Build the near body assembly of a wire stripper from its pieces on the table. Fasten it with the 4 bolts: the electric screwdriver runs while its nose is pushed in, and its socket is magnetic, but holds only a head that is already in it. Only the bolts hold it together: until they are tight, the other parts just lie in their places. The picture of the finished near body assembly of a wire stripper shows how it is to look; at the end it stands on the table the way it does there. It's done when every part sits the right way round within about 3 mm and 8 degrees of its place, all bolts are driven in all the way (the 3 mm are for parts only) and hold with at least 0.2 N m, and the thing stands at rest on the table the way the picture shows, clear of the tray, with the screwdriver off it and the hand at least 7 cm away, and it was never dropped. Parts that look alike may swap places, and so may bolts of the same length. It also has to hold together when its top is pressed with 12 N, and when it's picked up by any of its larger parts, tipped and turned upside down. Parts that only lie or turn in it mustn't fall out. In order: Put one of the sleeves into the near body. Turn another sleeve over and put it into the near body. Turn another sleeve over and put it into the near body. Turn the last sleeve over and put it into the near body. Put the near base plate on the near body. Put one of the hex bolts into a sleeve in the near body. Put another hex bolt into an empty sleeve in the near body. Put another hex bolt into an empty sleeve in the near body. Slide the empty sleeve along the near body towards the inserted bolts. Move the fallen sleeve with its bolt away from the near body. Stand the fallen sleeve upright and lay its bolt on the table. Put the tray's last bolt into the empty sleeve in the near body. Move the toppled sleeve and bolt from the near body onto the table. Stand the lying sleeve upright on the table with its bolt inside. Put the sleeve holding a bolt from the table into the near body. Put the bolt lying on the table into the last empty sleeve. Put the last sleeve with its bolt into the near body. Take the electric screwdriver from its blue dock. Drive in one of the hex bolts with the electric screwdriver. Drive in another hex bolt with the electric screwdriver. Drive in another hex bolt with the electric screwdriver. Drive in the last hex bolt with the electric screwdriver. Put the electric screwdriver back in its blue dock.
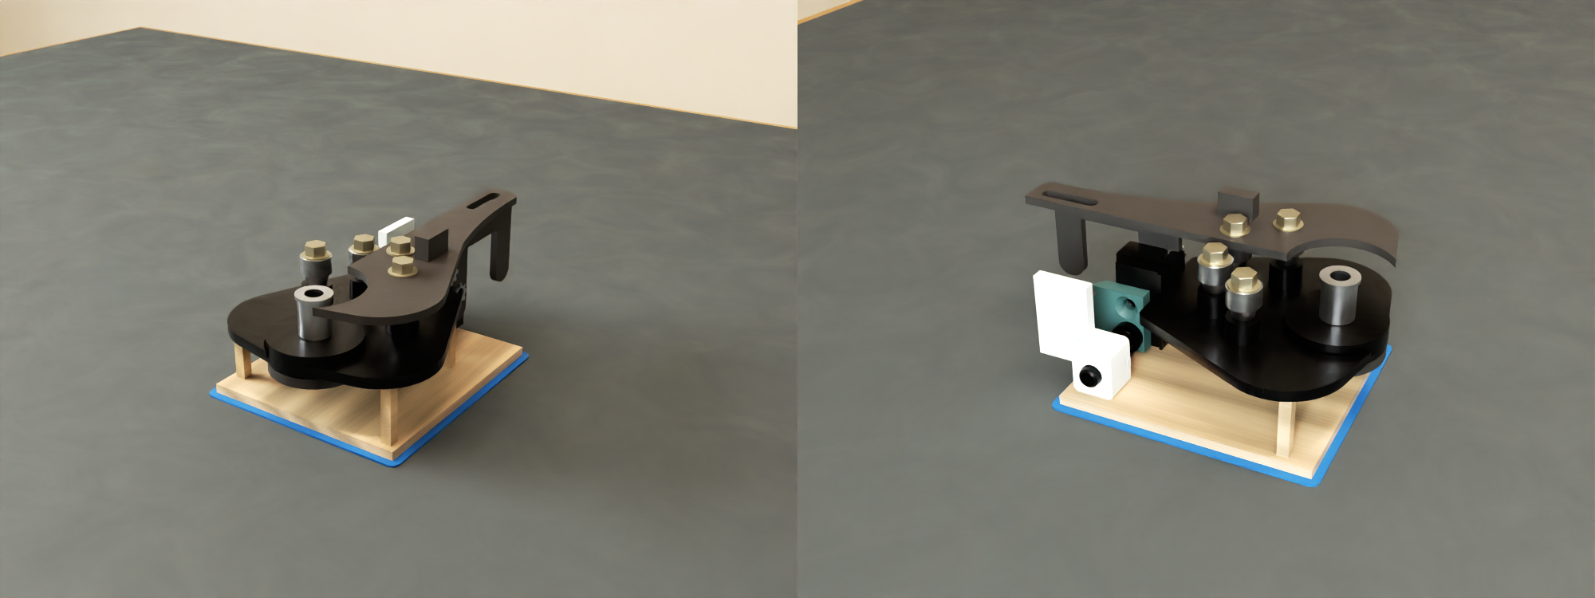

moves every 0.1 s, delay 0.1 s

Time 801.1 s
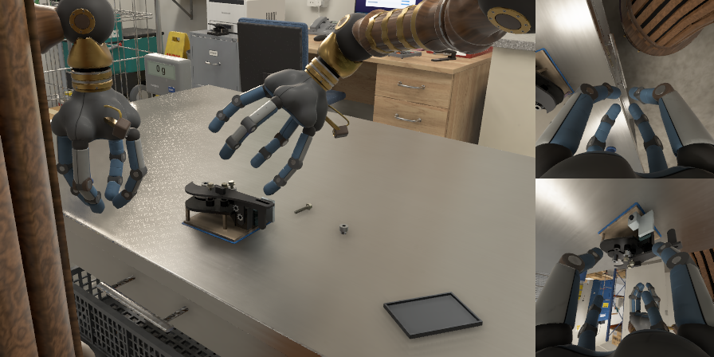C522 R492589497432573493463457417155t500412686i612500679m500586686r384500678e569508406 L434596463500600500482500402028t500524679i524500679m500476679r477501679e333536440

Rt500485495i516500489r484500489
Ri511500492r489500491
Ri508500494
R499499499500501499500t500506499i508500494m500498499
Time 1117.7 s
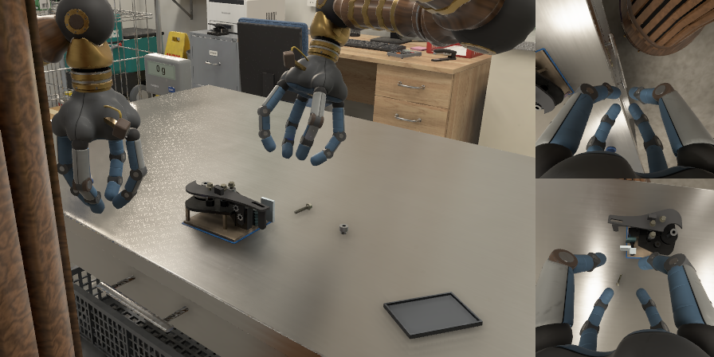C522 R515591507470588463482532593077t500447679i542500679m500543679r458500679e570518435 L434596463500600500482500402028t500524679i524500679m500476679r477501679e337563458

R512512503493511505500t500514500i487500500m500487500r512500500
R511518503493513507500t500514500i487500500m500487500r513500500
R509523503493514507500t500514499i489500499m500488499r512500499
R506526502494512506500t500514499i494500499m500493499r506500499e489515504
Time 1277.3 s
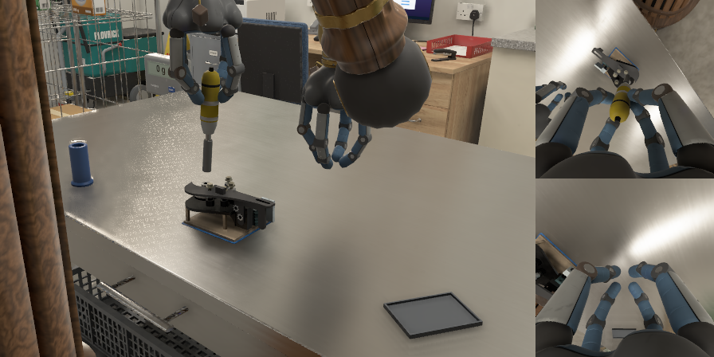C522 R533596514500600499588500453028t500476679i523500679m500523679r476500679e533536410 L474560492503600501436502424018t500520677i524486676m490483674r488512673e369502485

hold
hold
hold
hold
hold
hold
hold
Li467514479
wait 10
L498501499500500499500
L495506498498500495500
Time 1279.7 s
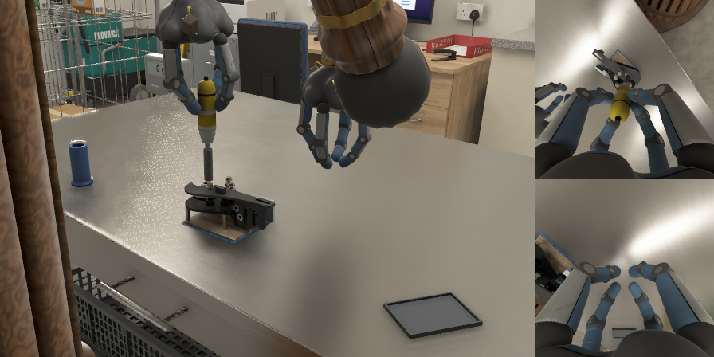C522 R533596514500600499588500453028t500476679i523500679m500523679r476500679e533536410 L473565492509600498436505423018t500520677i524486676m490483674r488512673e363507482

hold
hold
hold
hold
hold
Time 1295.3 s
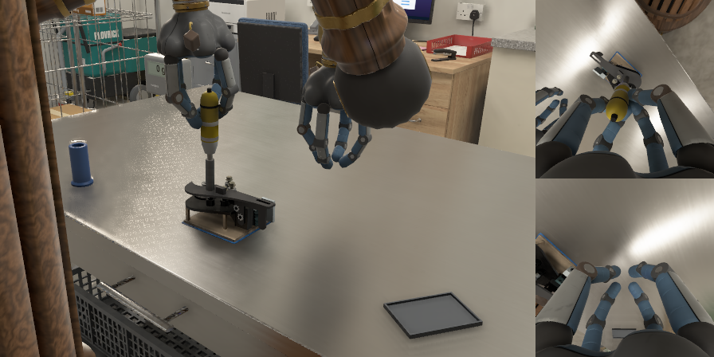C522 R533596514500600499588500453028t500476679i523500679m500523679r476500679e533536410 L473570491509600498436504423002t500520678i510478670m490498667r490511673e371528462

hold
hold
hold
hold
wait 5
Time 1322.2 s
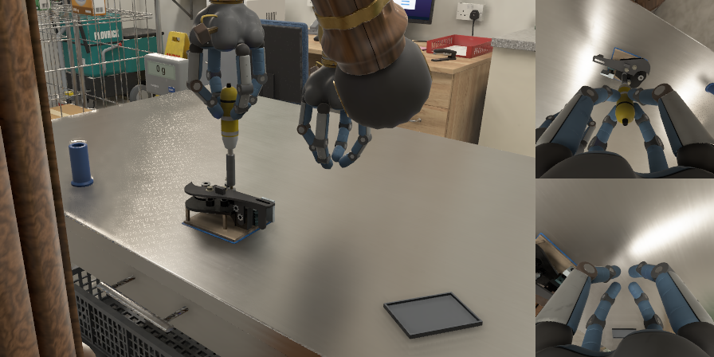C522 R533596514500600499588500453028t500476679i523500679m500523679r476500679e533536410 L484568496500600500412500453024t500521678i521496677m495477678r477503678e381510479

Lm505531480
hold
hold
hold
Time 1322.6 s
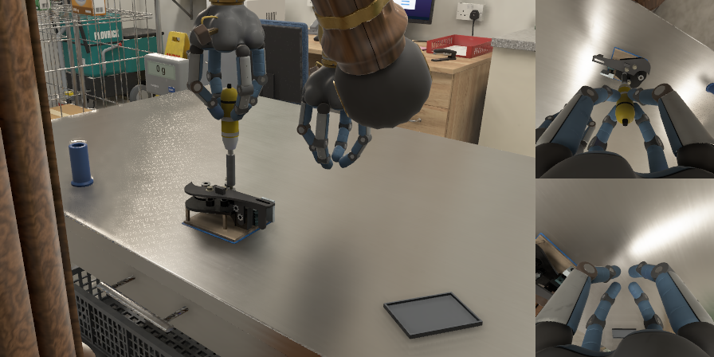C522 R533596514500600499588500453028t500476679i523500679m500523679r476500679e533536410 L484568496500600500412500453024t500521678i521496677m495477678r477503678e381510479

hold
hold
hold
hold
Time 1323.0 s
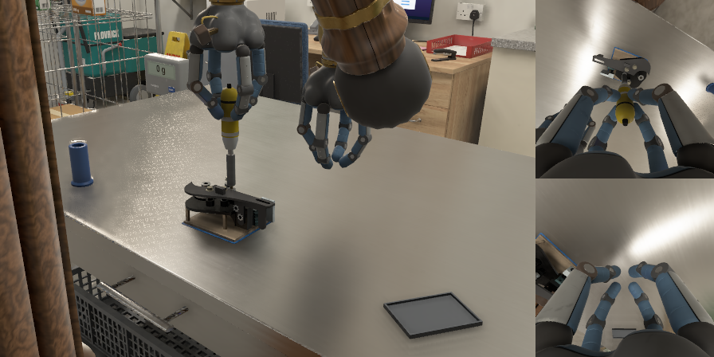C522 R533596514500600499588500453028t500476679i523500679m500523679r476500679e533536410 L484568496500600500412500453024t500521678i521496677m495477678r477503678e381510479

L499503498
L499505498
L499506498
L499506498
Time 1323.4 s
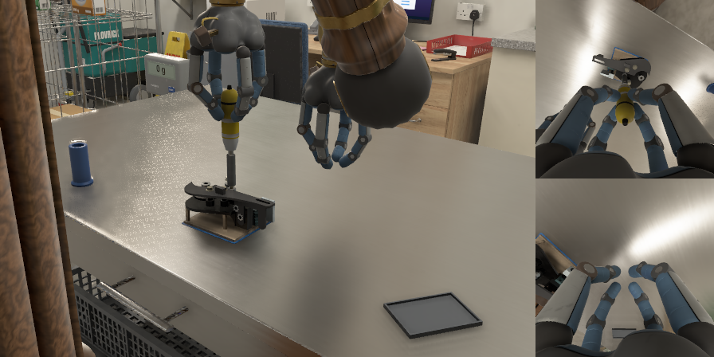C522 R533596514500600499588500453028t500476679i523500679m500523679r476500679e533536410 L484569496501600500412501453024t500521678i521496677m495477678r477503678e381511478

hold
L498506499
hold
L498507498
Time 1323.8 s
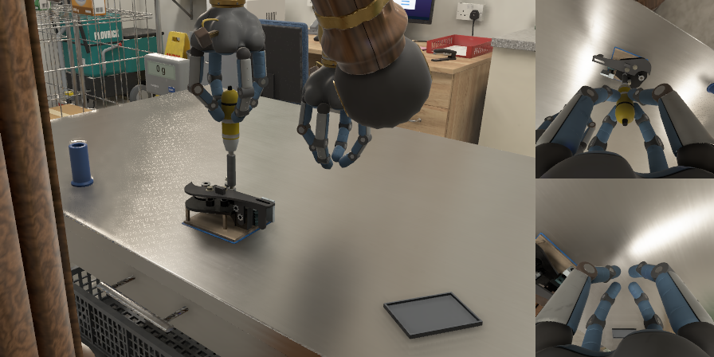C522 R533596514500600499588500453028t500476679i523500679m500523679r476500679e533536410 L484569496501600500412501453024t500521678i521496677m495477678r477503678e381511478

hold
hold
hold
hold
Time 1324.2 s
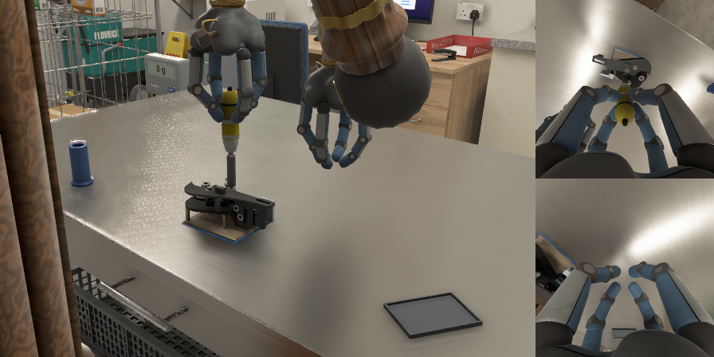C522 R533596514500600499588500453028t500476679i523500679m500523679r476500679e533536410 L484569496501600500412501453024t500521678i521496677m495477678r477503678e381511478

hold
L499506499
hold
L498506498r533496479
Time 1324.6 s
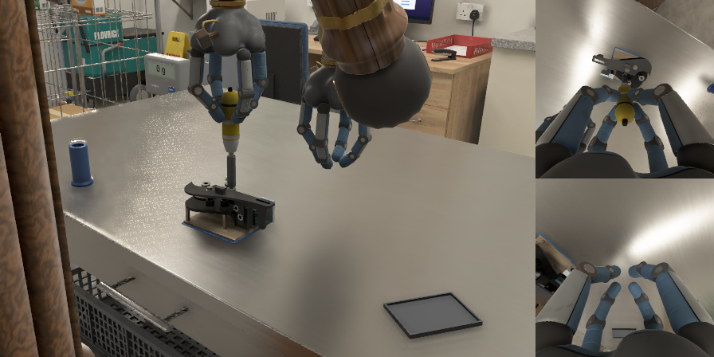C522 R533596514500600499588500453028t500476679i523500679m500523679r476500679e533536410 L484569496500600500412501453024t500521678i521496677m495477678r477503678e382511478

L498506498
hold
L498506499
L498507499
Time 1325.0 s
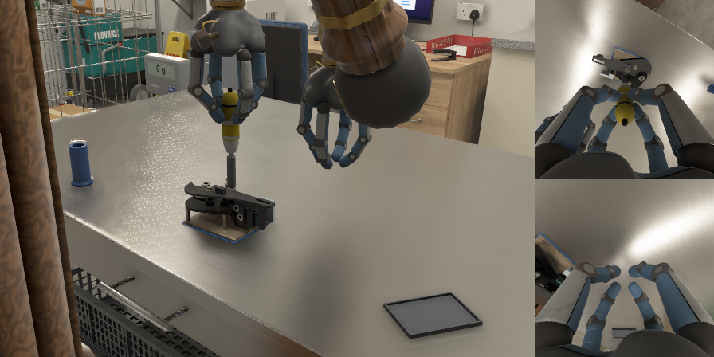C522 R533596514500600499588500453028t500476679i523500679m500523679r476500679e533536410 L484570496500600500412501453024t500521678i521496677m495477678r477503678e381511478

Li469505480
L498506498
hold
hold
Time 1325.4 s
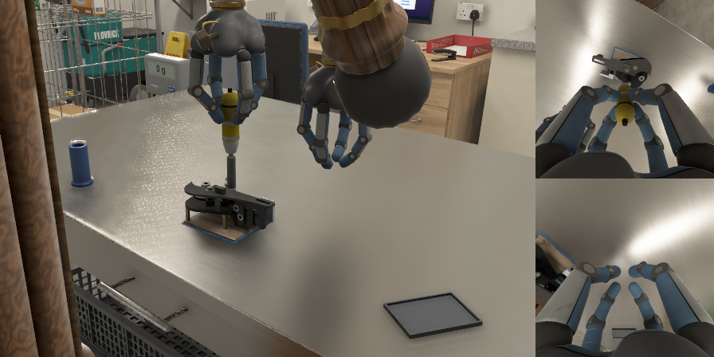C522 R533596514500600499588500453028t500476679i523500679m500523679r476500679e533536410 L484570496501600500412501453024t500521678i521496677m495477678r477503678e381511478

L498507498
hold
hold
hold
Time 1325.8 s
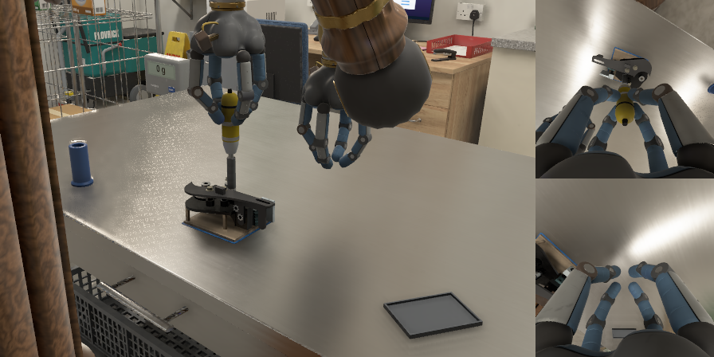C522 R533596514500600499588500453028t500476679i523500679m500523679r476500679e533536410 L484570496501600500412501453024t500521678i521496677m495477678r477503678e381511478

hold
hold
L499505499500501500500i471508481m510531481r533493479
L499505500i473514482m516530482r532488480
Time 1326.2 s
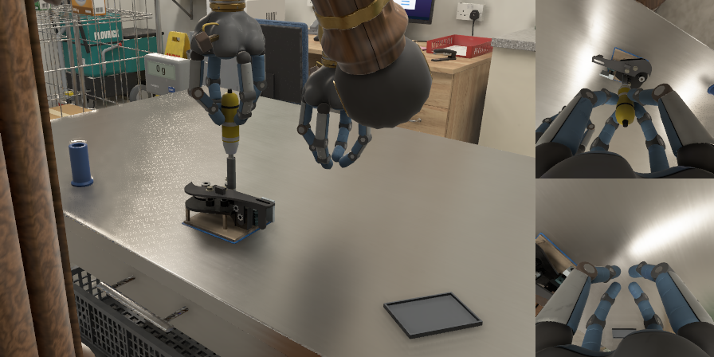C522 R533596514500600499588500453028t500476679i523500679m500523679r476500679e533536410 L484571495500600500412501453022t500520677i518490676m488479676r478508677e381511478

L498506500i473516482m517530482r532486480
Li470514480
L498507498m510531480r530490481
Lt500478487i467505479m503532480r530496481
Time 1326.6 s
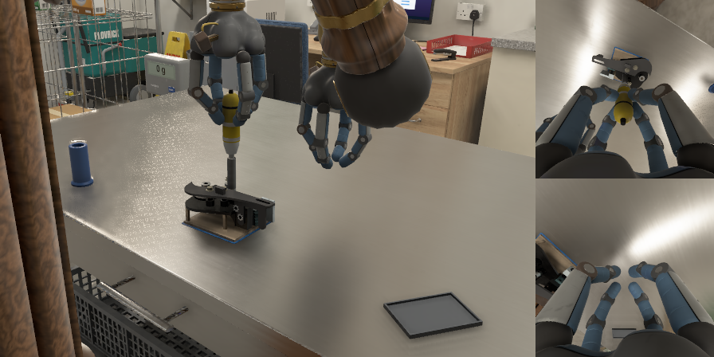C522 R533596514500600499588500453028t500476679i523500679m500523679r476500679e533536410 L484570496501600500412501453024t500521678i523495678m497478678r480504677e381511478

Lm503532480r530496480
hold
Li468506480
hold
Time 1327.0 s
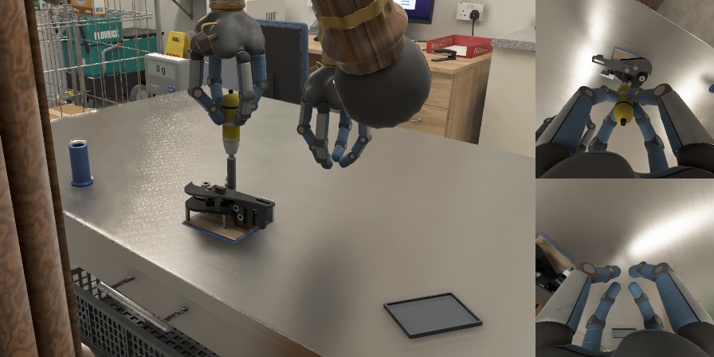C522 R533596514500600499588500453028t500476679i523500679m500523679r476500679e533536410 L484570496501600500411501454023t500521678i522494677m495478677r480505677e381511478

hold
Le506517484
hold
hold
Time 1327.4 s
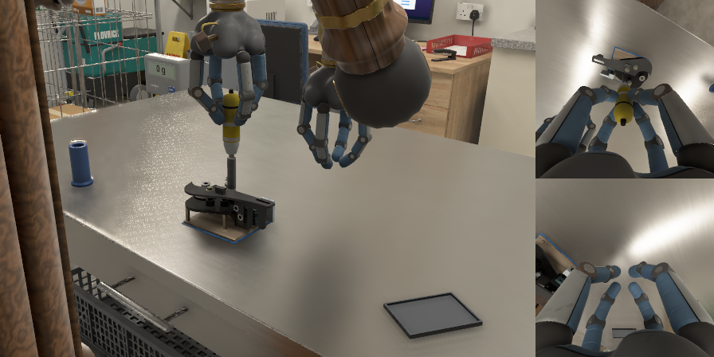C522 R533596514500600499588500453028t500476679i523500679m500523679r476500679e533536410 L484570496501600500411501454023t500521678i522494677m495478677r480505677e382515474

hold
hold
hold
hold
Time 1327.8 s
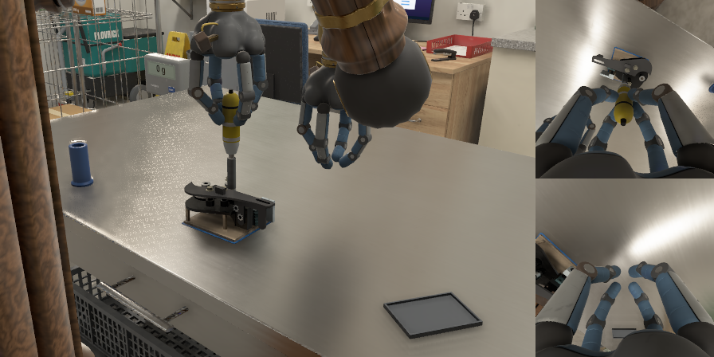C522 R533596514500600499588500453028t500476679i523500679m500523679r476500679e533536410 L484570496501600500411501454023t500521678i522494677m495478677r480505677e382515474

hold
hold
hold
hold
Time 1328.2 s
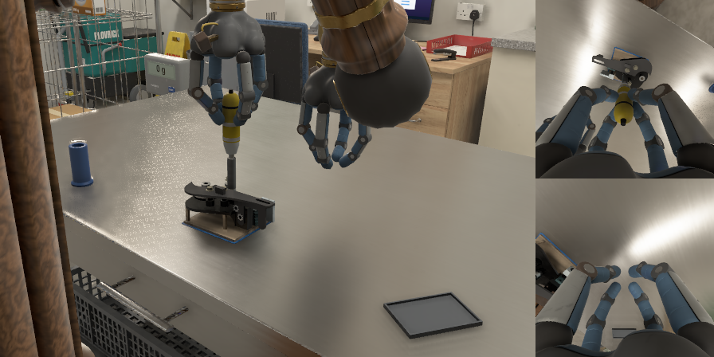C522 R533596514500600499588500453028t500476679i523500679m500523679r476500679e533536410 L484570496501600500411501454023t500521678i522494677m495478677r480505677e382515474

hold
hold
hold
hold
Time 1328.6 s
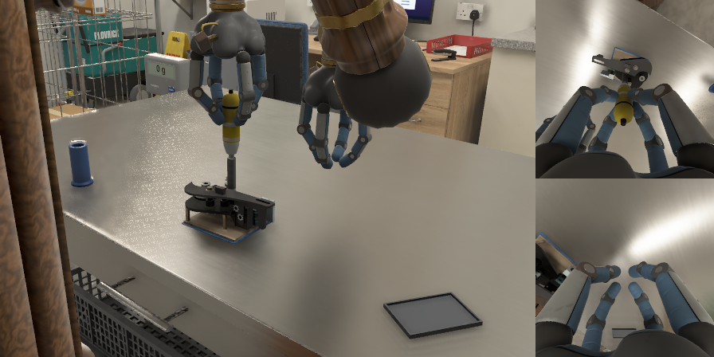C522 R533596514500600499588500453028t500476679i523500679m500523679r476500679e533536410 L484570496501600500411501454023t500521678i522494677m495478677r480505677e382515474

hold
hold
hold
hold
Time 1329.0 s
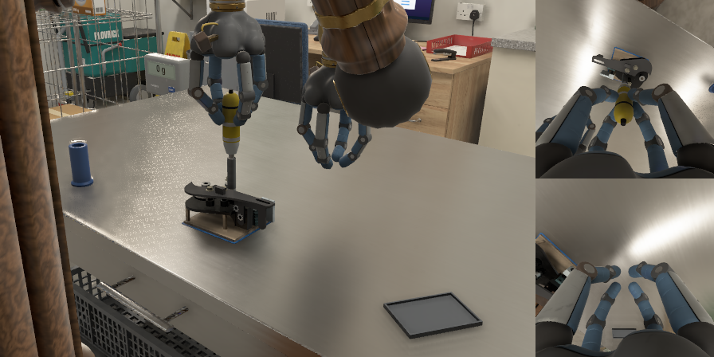C522 R533596514500600499588500453028t500476679i523500679m500523679r476500679e533536410 L484570496501600500411501454023t500521678i522494677m495478677r480505677e382515474

hold
hold
hold
hold
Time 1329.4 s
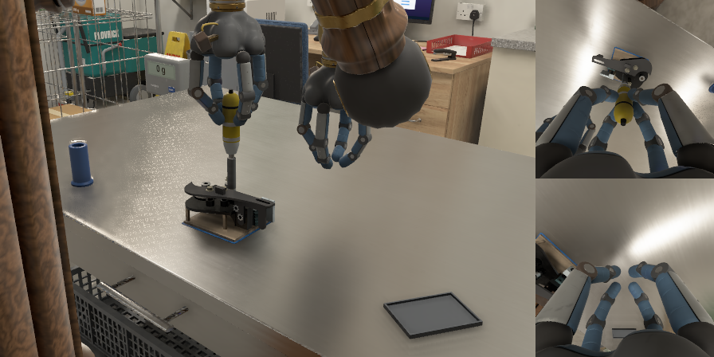C522 R533596514500600499588500453028t500476679i523500679m500523679r476500679e533536410 L484570496501600500411501454023t500521678i522494677m495478677r480505677e382515474

hold
hold
hold
hold
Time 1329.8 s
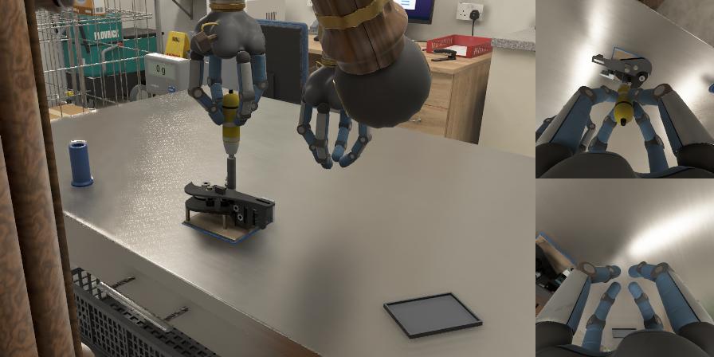C522 R533596514500600499588500453028t500476679i523500679m500523679r476500679e533536410 L484570496501600500411501454023t500521678i522494677m495478677r480505677e382515474

hold
hold
hold
hold
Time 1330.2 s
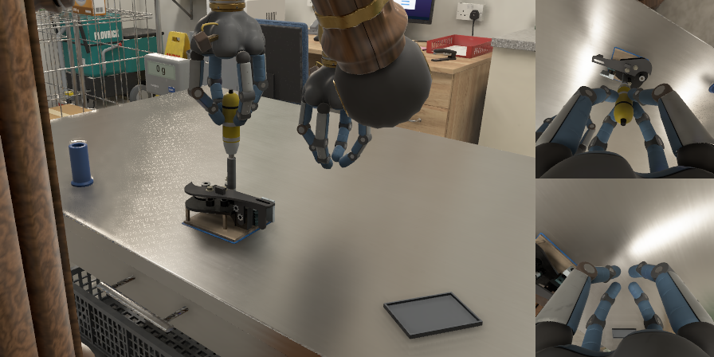C522 R533596514500600499588500453028t500476679i523500679m500523679r476500679e533536410 L484570496501600500411501454023t500521678i522493677m495478677r480505677e382515474

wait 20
Li468507480
L498505498
L499500498
L499494498
L499489498m506531480
L499485500
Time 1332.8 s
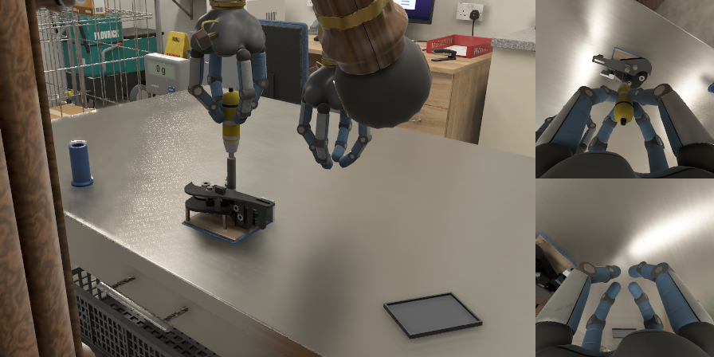C522 R533596514500600499588500453028t500476679i523500679m500523679r476500679e533536410 L484569496501600500411501454023t500521678i522494677m495478678r480505677e383515475

L498479506
L497480512501500501500
L497486516502500501500
L497492515
